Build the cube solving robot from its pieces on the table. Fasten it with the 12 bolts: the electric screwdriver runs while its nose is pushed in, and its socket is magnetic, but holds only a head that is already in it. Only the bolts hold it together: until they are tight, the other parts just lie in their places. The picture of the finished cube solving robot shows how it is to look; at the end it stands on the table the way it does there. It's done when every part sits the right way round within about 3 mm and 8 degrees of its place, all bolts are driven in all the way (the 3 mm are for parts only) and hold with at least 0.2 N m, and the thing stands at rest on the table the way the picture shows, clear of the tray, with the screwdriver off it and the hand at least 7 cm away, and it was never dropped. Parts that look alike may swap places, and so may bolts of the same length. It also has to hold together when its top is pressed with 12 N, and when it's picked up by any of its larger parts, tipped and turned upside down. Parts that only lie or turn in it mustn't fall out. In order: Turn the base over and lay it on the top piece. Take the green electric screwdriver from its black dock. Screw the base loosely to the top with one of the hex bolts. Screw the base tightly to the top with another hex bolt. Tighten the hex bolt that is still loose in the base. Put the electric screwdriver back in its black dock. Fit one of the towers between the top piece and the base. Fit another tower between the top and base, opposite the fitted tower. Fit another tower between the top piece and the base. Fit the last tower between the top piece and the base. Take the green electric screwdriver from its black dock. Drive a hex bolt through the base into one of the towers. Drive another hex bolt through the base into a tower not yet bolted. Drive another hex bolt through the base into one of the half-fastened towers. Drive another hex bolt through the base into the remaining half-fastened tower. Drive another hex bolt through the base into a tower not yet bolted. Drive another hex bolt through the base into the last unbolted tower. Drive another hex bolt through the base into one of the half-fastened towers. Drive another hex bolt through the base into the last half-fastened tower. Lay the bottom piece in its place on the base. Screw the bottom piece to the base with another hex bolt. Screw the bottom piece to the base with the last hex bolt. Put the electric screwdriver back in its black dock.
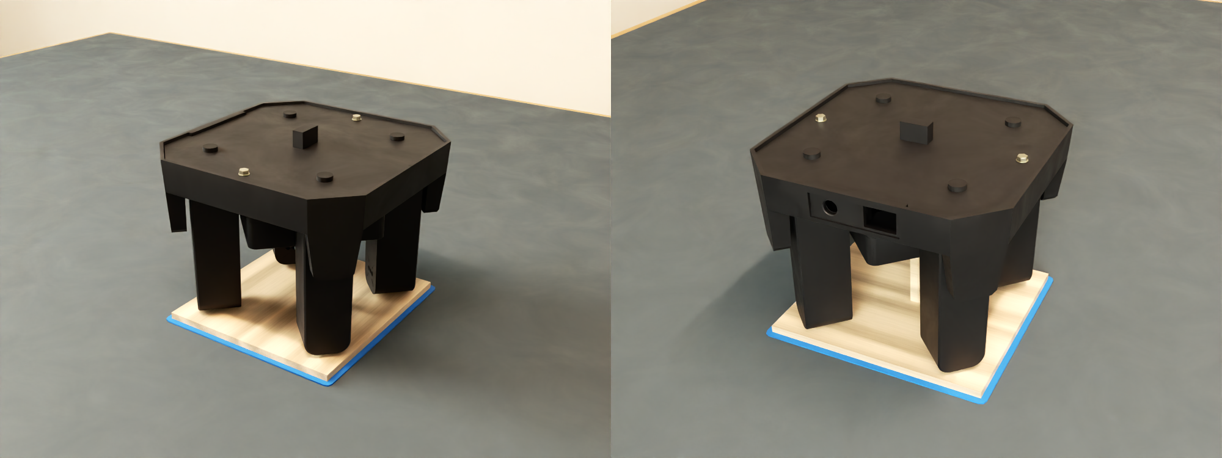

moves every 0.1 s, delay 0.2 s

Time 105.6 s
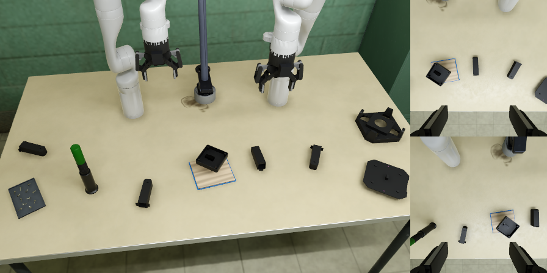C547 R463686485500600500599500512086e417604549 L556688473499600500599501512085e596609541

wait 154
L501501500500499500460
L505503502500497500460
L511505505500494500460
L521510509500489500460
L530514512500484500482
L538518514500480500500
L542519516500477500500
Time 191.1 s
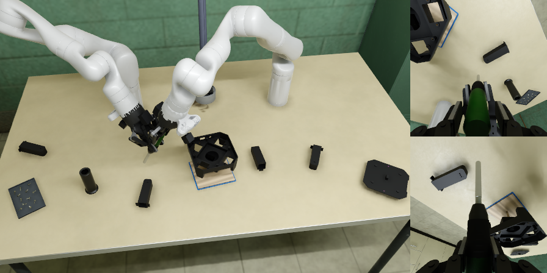C547 R459731452550582472547501588031e351641506 L463717451463591520440493421050e531644503

R501500501
hold
hold
R501499500500500500500
hold
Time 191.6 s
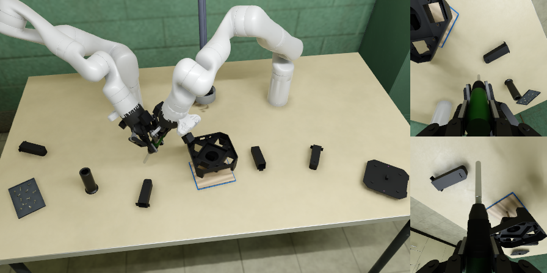C547 R459731452550582472548500588031e350642506 L463717451463591520440493421031e531644503

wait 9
R500499501500500500524
hold
hold
L499499500
hold
hold
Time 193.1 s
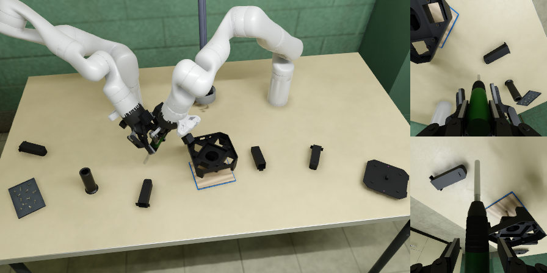C547 R459731452551582472548500588055e350642506 L463718451463591520440493421031e531645503

hold
R498497500e496504500
R496493501e492508501
R493488503e487512504
R491485505e484515506
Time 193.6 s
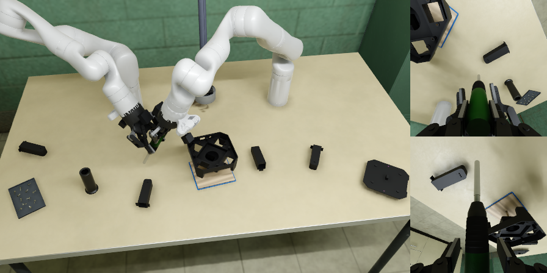C547 R459730452550582472548500588055e350642506 L462718451463591520440493421031e531645503

R488482506e482518507
R486481506e481520505
R489485504e486515504
R494491503
R498496502
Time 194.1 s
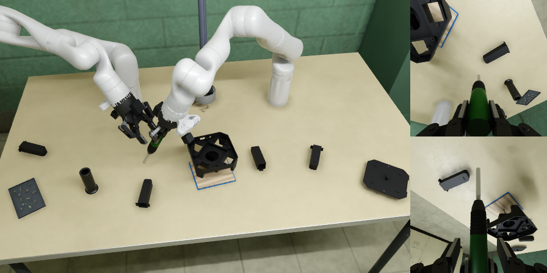C547 R453721455551582472548500588055e341650509 L462717451463591520440493421031e531644503

hold
hold
hold
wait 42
R498501500500502500460e498503498 L501499502499501500500
R493503499500506501460e497504500 L504498506496504500500
